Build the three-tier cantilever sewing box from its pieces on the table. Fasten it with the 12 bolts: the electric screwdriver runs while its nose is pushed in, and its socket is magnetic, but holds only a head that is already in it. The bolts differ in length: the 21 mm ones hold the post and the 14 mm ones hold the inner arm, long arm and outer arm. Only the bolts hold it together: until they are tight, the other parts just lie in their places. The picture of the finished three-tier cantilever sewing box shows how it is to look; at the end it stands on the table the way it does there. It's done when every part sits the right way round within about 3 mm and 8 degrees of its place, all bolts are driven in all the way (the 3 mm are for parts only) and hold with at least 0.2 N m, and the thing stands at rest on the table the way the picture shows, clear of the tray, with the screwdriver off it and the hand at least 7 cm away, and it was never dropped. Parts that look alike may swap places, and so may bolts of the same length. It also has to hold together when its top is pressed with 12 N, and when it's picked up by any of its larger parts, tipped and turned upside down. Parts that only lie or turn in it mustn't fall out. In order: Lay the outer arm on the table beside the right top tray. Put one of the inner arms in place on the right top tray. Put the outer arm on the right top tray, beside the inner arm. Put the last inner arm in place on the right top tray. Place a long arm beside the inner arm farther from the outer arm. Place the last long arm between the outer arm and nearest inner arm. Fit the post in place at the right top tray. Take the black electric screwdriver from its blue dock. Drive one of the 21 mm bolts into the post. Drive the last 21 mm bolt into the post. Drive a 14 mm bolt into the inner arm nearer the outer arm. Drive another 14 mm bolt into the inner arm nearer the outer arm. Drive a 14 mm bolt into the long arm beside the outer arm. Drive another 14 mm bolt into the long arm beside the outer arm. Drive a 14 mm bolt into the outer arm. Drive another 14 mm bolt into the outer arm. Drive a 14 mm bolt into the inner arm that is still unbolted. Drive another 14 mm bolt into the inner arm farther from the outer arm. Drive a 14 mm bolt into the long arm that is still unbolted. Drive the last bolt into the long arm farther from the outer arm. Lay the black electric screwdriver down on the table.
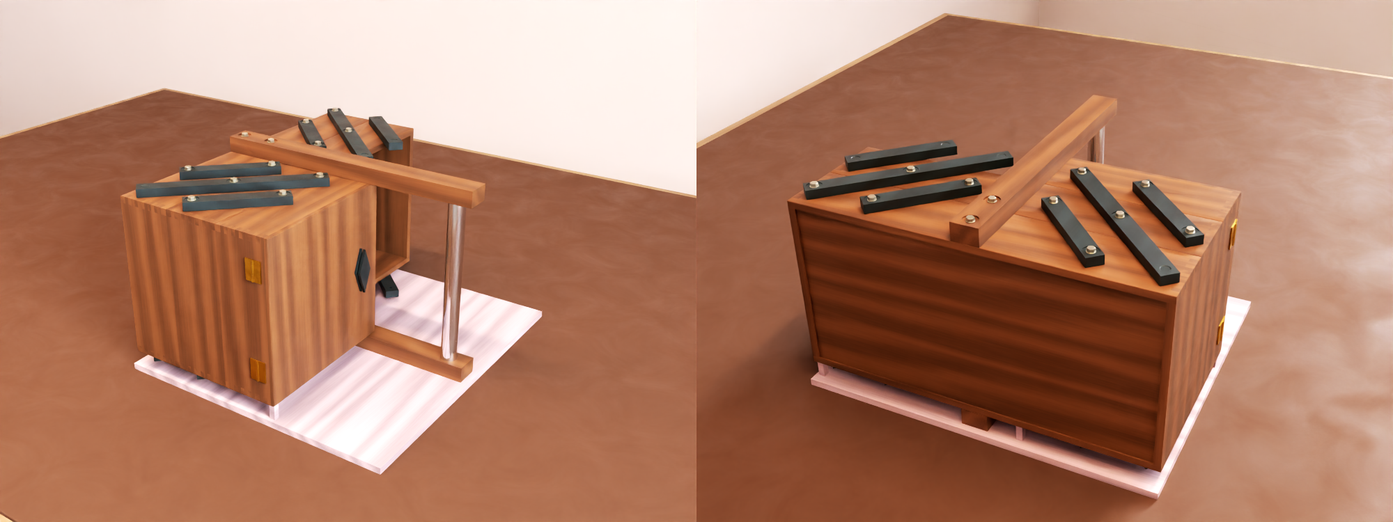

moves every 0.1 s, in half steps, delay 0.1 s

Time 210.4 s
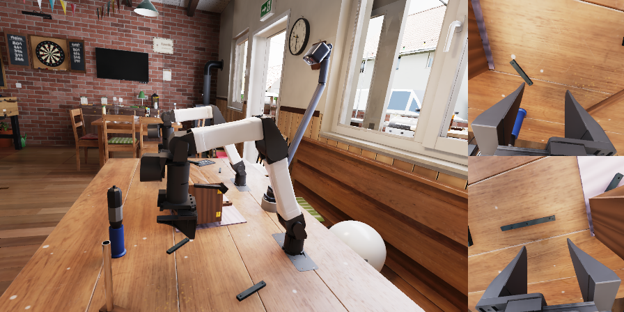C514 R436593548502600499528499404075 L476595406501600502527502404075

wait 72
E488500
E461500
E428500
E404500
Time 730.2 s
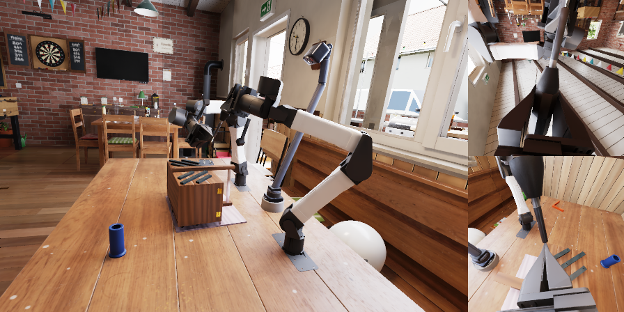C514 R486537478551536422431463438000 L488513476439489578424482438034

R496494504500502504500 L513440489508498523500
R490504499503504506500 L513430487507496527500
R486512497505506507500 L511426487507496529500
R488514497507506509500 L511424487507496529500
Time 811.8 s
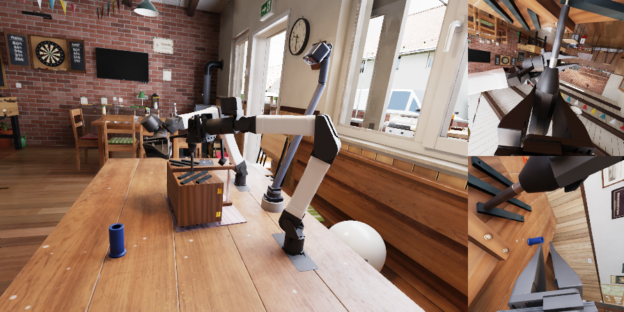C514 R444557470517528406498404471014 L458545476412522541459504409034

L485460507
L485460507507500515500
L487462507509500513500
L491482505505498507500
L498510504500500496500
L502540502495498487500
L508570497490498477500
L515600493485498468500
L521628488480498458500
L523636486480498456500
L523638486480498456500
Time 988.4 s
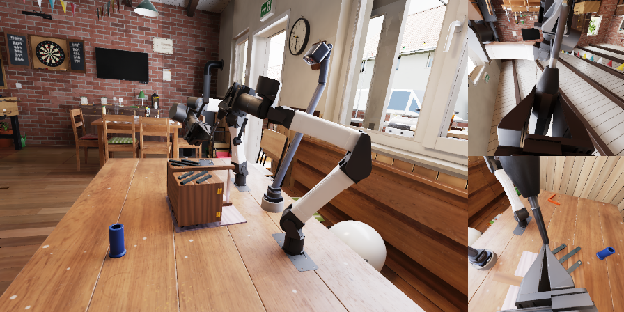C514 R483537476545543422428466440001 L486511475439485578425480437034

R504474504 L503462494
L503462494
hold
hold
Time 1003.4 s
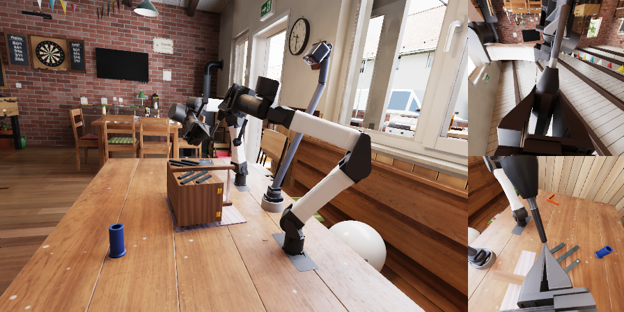C514 R482537477544543421428465440000 L486512475439487578425481437034

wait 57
L502476498503500508500
L509452495506498519500
L515434493508498525500
L515430493507498527500
L515432493507498527500
hold
hold
hold
hold
R502492500
R498498502498500500500
R496500502500500502500
R496502502
hold
hold
hold
hold
hold
R494514501 L511426491507496529500
R486534501496498500500 L509418491507494531500
R484544519503502506500 L507416491
R485548547513512513500
R486526577522526522500
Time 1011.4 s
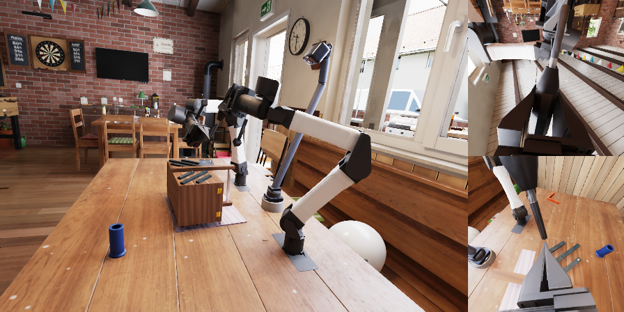C514 R480542478544544422427467440000 L486512475439486578425480437034

R489494605529542531500 L507418489
R499464627532552539500 L502422478509488527500
R506452639536560540500 L490428459510480521500
R510472642543568534500 L475432433512468517500
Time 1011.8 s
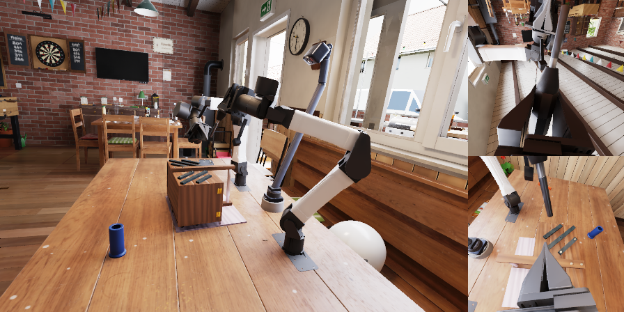C514 R479537492520556420423458451000 L485512474438486577426480436034

R510506640550576525516 L455436403513454513500
R513538628557576516500 L446440376513444511500
R521562615559572512500 L444442360513440511500
R529580589561556510500 L449444350511438511500
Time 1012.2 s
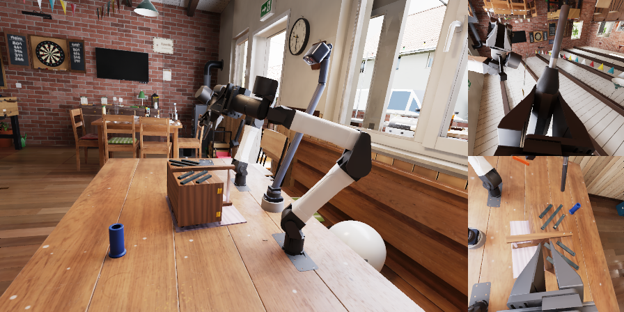C514 R483534509487569429419452468016 L477513461423488562440484422034

R538596558561536508500 L455444347511438511500
R545606517560514506500 L460446353509440513500
R542610478556494508500 L466446358509442513500
R547608452551480509500 L470444358507442513500
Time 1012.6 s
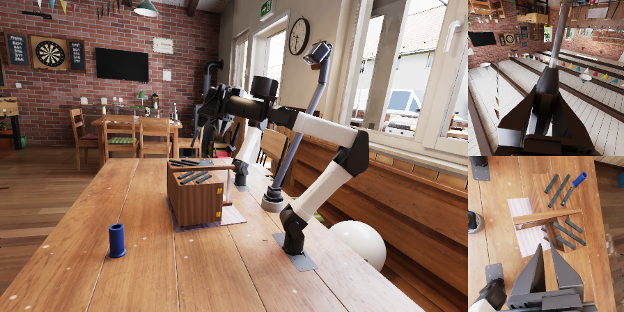C514 R492544513480583447419456461016 L469516440408492538463488408034

R556604439547468511500 L474444355507442513500
R567590428541458514500 L479444351507442513500
R574572421532448519500 L483444348505442515500
R579562415524444520500 L489446346505444515500
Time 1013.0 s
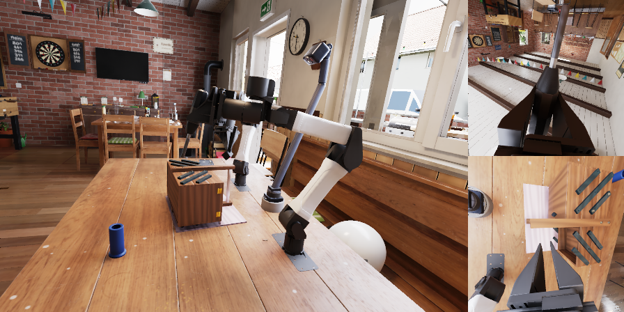C514 R504558503487592463432464436016 L465520420401498512488493401034

R583560414520442520500 L491448346503444514500
R587558410516438518500 L493440345500446518500
R590556408514436518500 L493432347498446524500
R596554407509434513500 L497430347495448526500
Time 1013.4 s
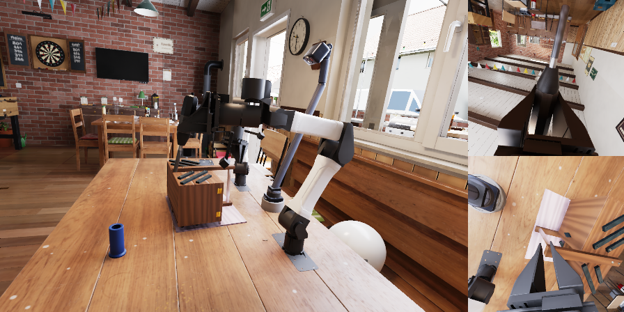C514 R517568493491596473455472415016 L462525399401504487513496401034

R602556406507432509500 L501428345495448526500
R604560406505430507500 L506424342493448525500
R604562404504430504500 L510420338491448527500
R599566399500428502500 L514418337489448527500
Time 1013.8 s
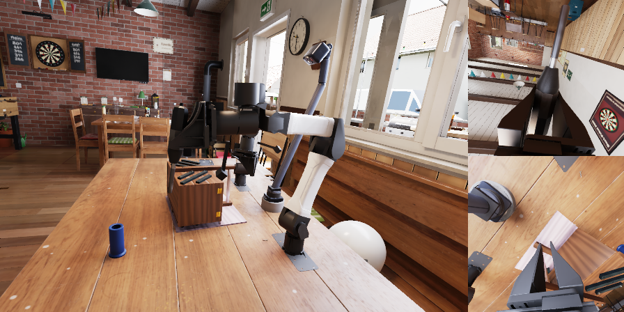C514 R531578482495597478483478404016 L463531378407511465535499406034

R591570395496428500500 L520420339487450527500
R574574387492430497500 L522424339487452527500
R555576377488434495500 L526426342485452527500
R533578369485438492500 L528428342485454527500
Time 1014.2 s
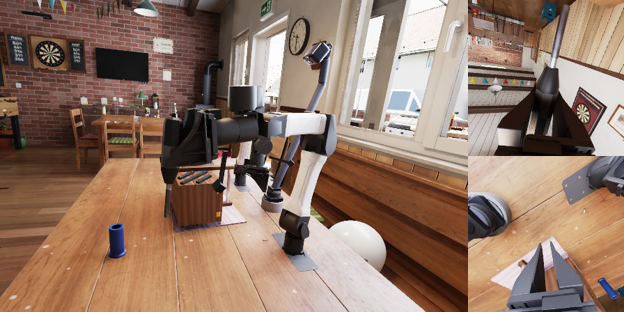C514 R542589469501598480511480403016 L466536356417515446555500416034

R512578362481442492500 L530428342483454526500
R490576362477450492500 L529426350481458526500
R465572364475458491500 L528422364479462526500
R452566377477470494500 L521416386477470526500
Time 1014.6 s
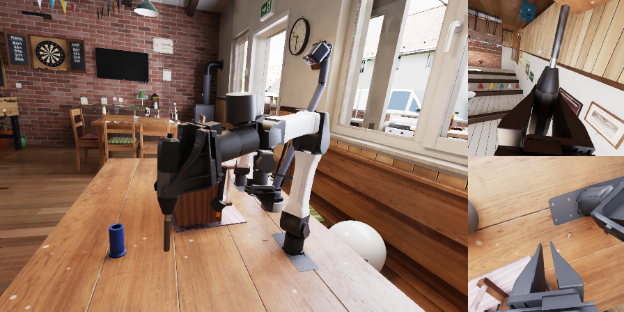C514 R542601451509596475531474409016 L471542337430520432570501429034

R454558395480480494500 L517410407475476526500
R472550419486488497500 L511404429473482527500
R496544441490496499500 L506398444471486527500
R508536457 L502394458471490527500
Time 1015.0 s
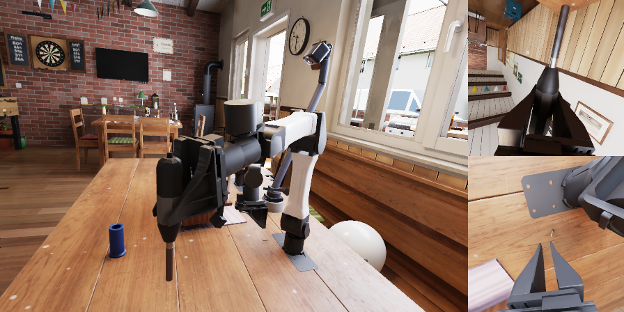C514 R536609439512595470536468412016 L474545327437521426576501435034

R514530465 L497392466
R511524471496500500500
hold
hold
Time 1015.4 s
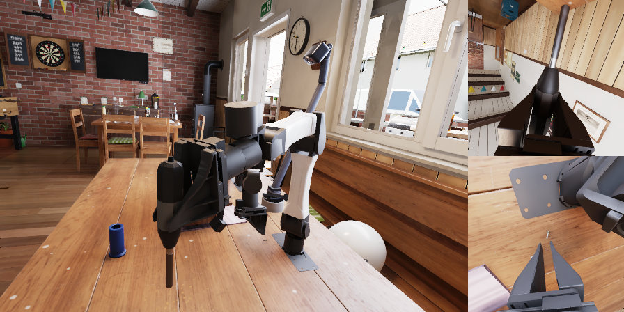C514 R536611437512594469536467413016 L475546326437521425577501436034

hold
R510510485
hold
hold
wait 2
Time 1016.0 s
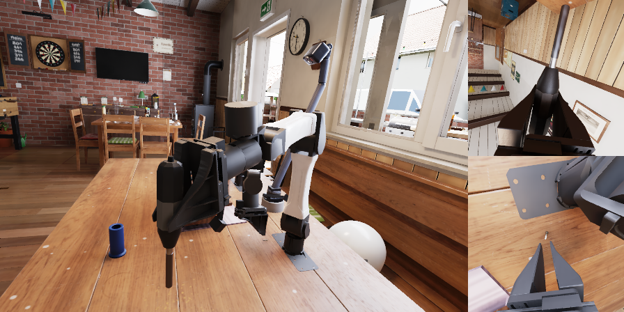C514 R537611436512594469536466413016 L474545325437521425577501436034

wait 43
L494392479
hold
L506398477474494523500
L525406470474492520500
L553408455474486519500
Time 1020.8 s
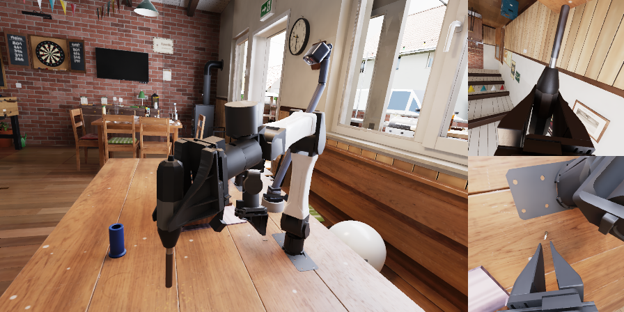C514 R537611436512594468536466413016 L475545325438520424577501437034

L583408436474478518500
L608410422474472518500
L625410416474468518500
L633410419474466516500
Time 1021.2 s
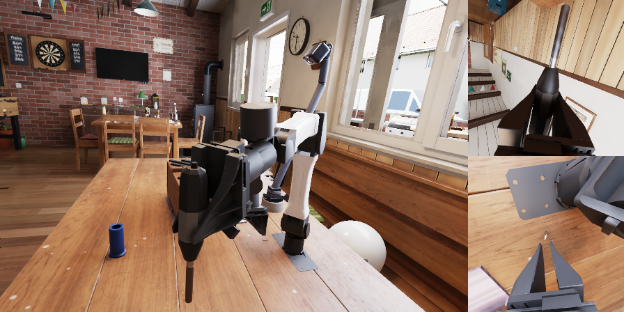C514 R537611436512594468536466413016 L488545316448520417585501447034

L634410423472466515500
L636412429473468513500
L637412435473468511500
L641414440471468511500
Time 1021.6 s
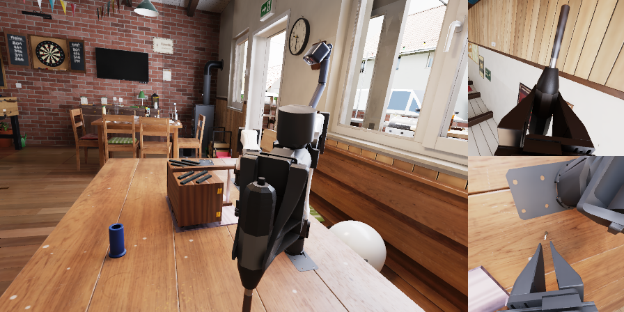C514 R537611436512594468536466413016 L509545306463520409593501463034

L642412446471468509500
R509518491500496498500 L631412453471472509500
R511528493500492496500 L614410463471476507500
R513534491501490494500 L589410471471482507500
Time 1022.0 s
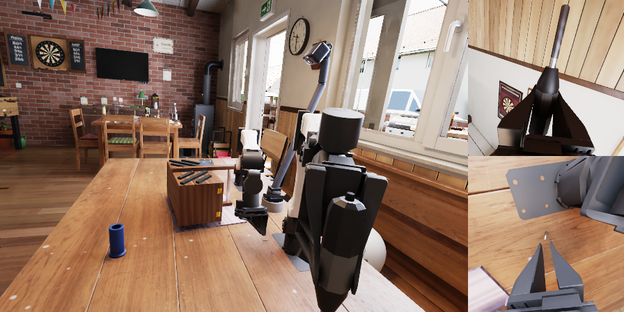C514 R537611436512594468536466413016 L530545300479520404598501479034

R515536489499490492500 L565410476471486507500
R513532489 L546410480
L532412483471494505500
L520412484
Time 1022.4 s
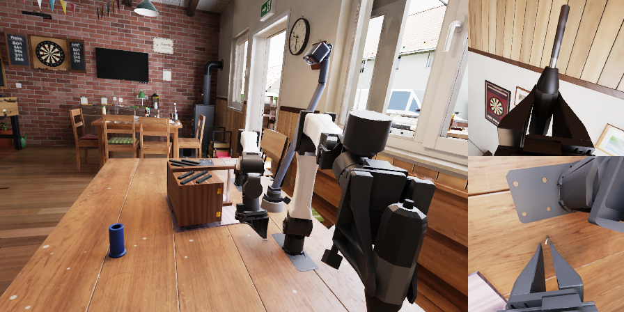C514 R538614435515594469537465414016 L540544298486520403599501486034

hold
R506522499
R506522501502496498500
hold
hold
R504524500
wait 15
L499412488
hold
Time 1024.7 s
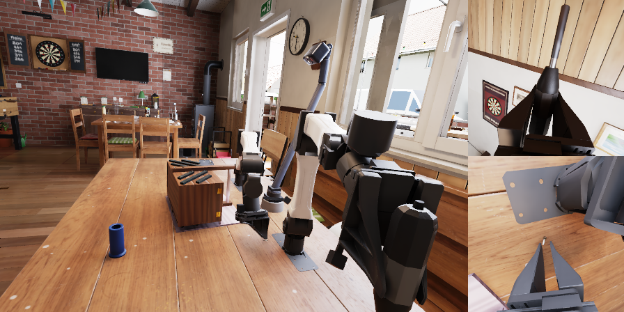C514 R538613435515593468537464414016 L541544298488520403599501487034

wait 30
R504522500502496498503
R504524502504498498500
R502528504506498501496
R501534506508500501500
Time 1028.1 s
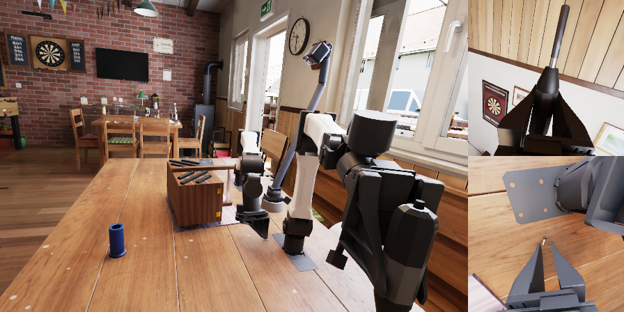C514 R538613435515593468537464414015 L541544298488520403599501487034

R499538506
R499540508
R501542508510500501500
hold
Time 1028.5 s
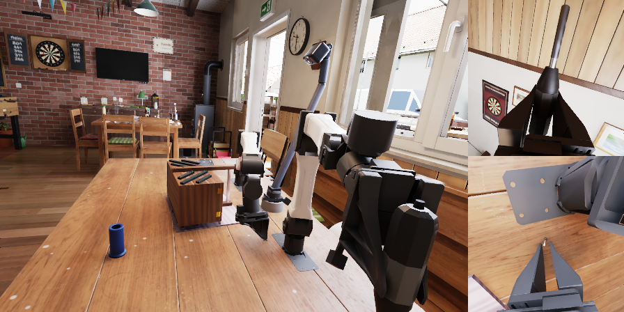C514 R538615435515594469537465414015 L541544298488520403599501487034

hold
hold
R499534506508500501496
hold
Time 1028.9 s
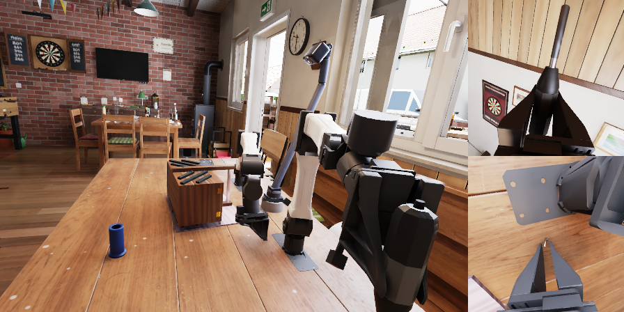C514 R538615435515594469537466414013 L541544298488520403599501487034

R499536506508500501496
hold
R501534506
hold
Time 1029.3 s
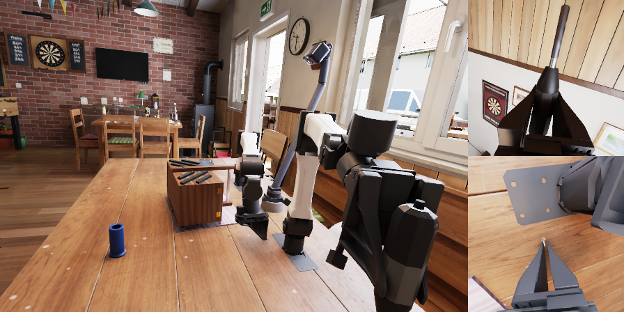C514 R538615435515594469537466414008 L541544298488520403599501487034

R501536506
hold
R499536508508500501492
hold
hold
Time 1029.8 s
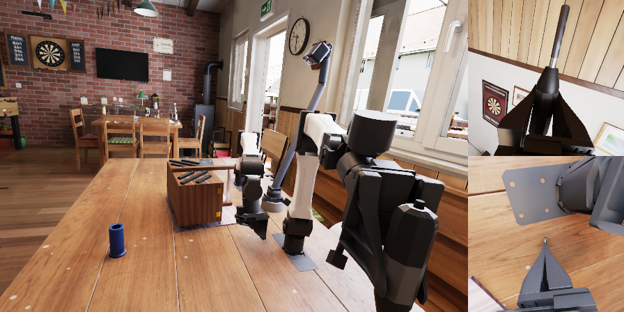C514 R538615435515594469537465414000 L541544298488520403599501487034

R501536510
hold
hold
hold
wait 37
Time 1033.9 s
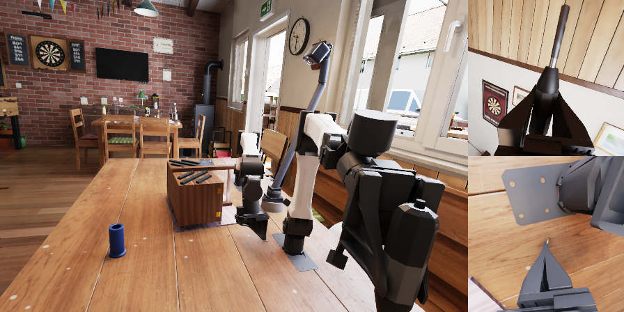C514 R538616435515594469537465414000 L541544298488520403599501487034

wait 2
R499530508508500501500
R500496504500500500500
R498456496492500499500
R501444494488500499500
R503444494
R505466492492500497500
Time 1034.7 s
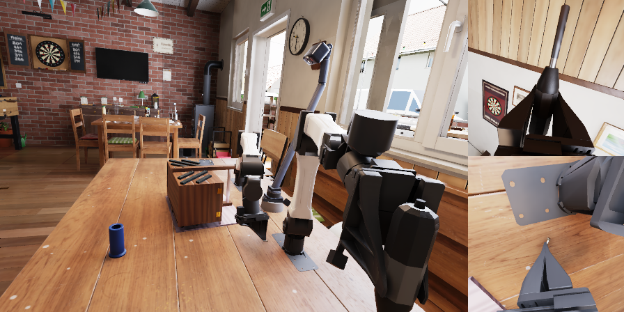C514 R538615435515594468537465414000 L541544298488520403599501487034

R507494491499502494514
R509508489501504494512
R509510489
R511510489
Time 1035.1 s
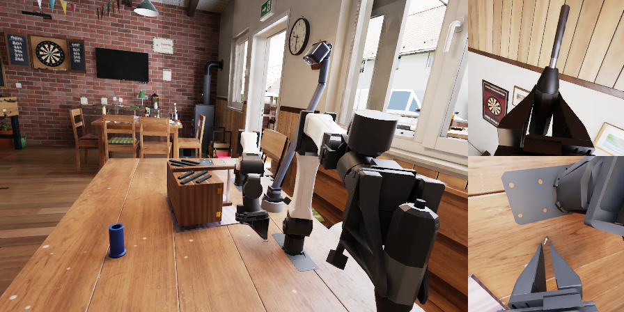C514 R538613434516593467537464414014 L541544298488520403599501487034

R509514491
hold
hold
hold
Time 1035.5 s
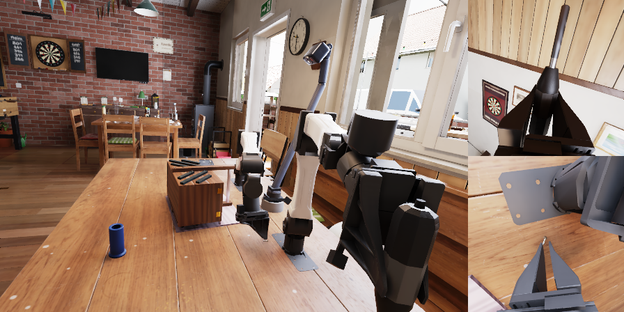C514 R539613434516593467536464414012 L541544298488520403599501487034

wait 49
R504520498504500496500
R500530504506500499500
R497536506508500501500
R499536506
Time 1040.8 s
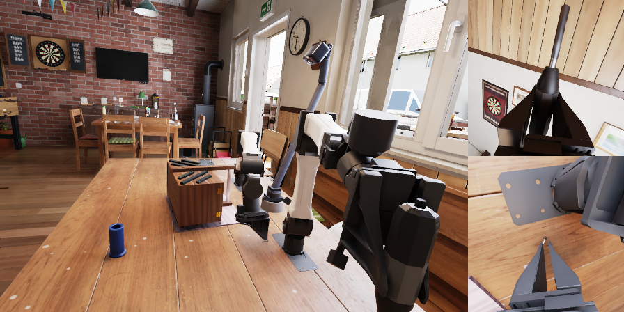C514 R538614434516593467536464414012 L541544298488520403599501487034

R499540508508500501500
R499542510510500501500
R499544512512500501500
R497548514
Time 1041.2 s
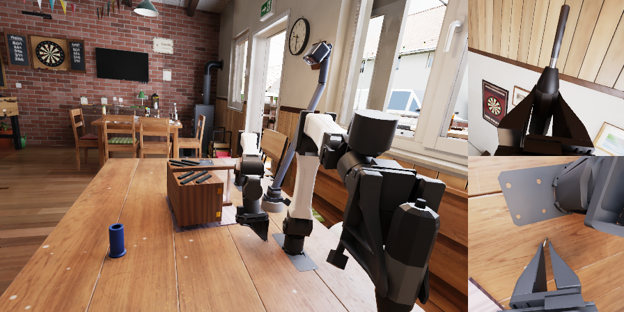C514 R538615434516594468536465414012 L541544298488520403599501487034

R497548514512500503500
R496550516514500503500
hold
hold
R496550516
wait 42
R497518510506500503500
R498470498494500499500
R501446492488500499500
R501438490486500499500
R505440486484500498500
R512448483482502500488
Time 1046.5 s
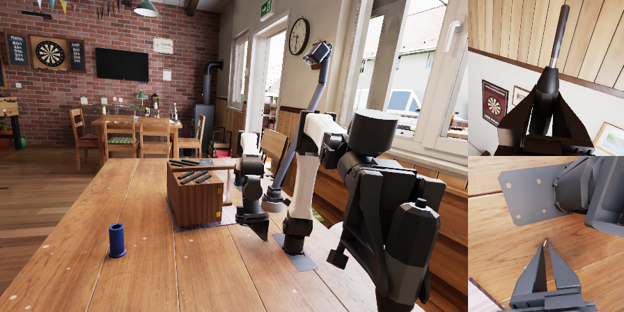C514 R538613434515593467536464414012 L541544298488520403599501487034

R514456481
R516466481484504500500
hold
hold
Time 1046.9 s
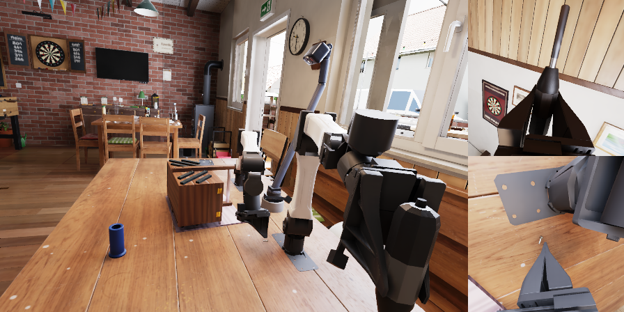C514 R539612432515592463536460415000 L541544298488520403599501487034

R509472491490502499500
hold
R503468490
hold
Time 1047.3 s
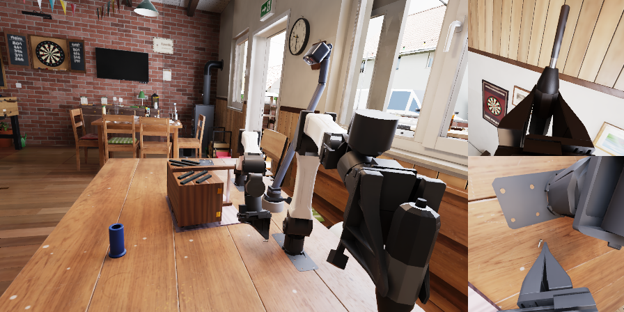C514 R540612432516592463536460416000 L541544298488520403599501488034

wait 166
R503476492
R502488496496502500500
R504496498498500500500
R504498500500500500500
hold
R502498500
hold
hold
hold
R502492496496502500500
R499476492490502497500
R497464486484502494500
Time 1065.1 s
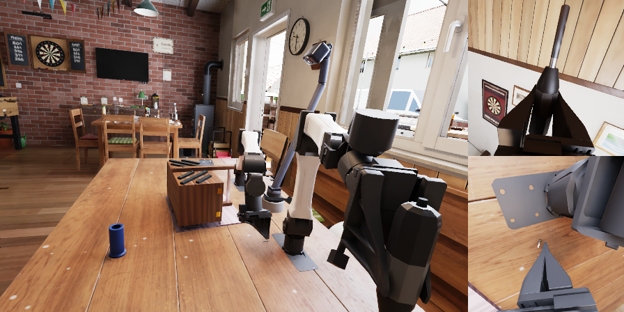C514 R540612432516591463536459416000 L541544298488519403599501488034

R498462484481502492500
R502456482479502492500
R502452478477502494500
R500456478477502494500
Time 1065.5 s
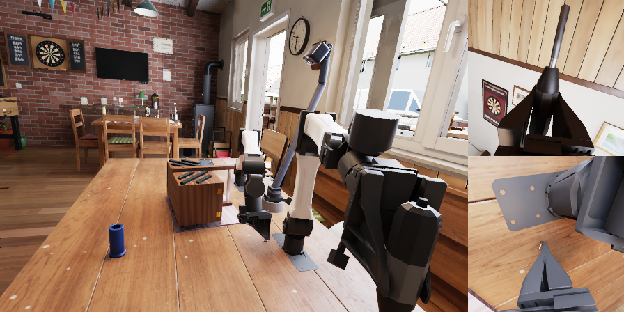C514 R540612432517590460535456417000 L541544298488519403599501488034

R500462480477502494500
hold
R497466486
hold
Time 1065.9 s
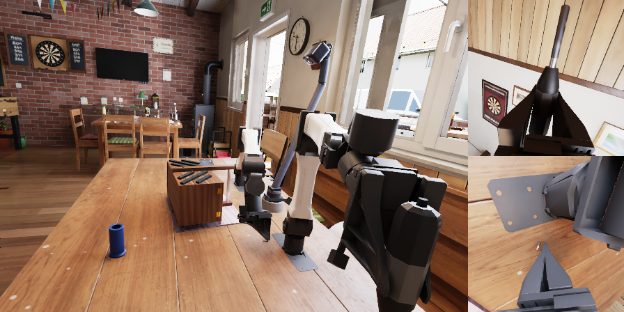C514 R540613431517588456535452419000 L541544298488519403599501488034

hold
R497462490
hold
hold
R496464496
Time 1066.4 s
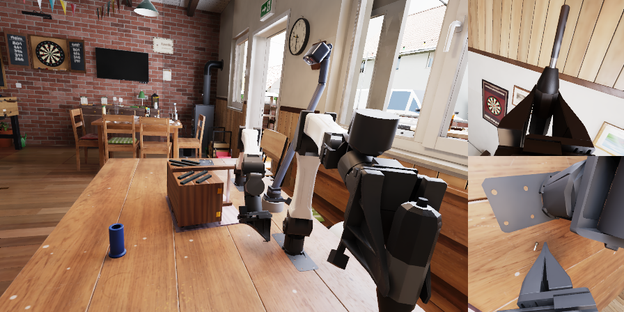C514 R540612430518587454535451420000 L541544298488519403599501488034

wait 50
R499468494
R498496500498502496500
R497534506506502497500
R497546508508502497500
R497550508510502497500
R497550508
R497552508
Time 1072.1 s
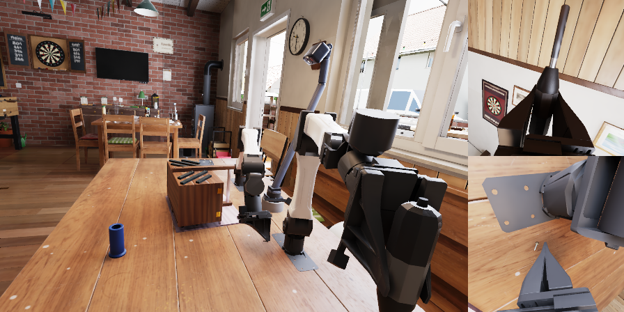C514 R540613430518587455535451420000 L541544298488519403599501488034

R497546508
hold
R493502505502502500500
R490462503497500506500
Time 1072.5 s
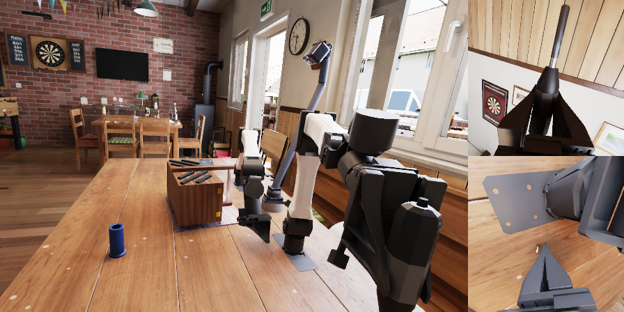C514 R540615431518588456535452419000 L541544298488519403599501488034

R491450507497498508500
R497448514501498508500
R498450520503496508500
R496452522503498508500
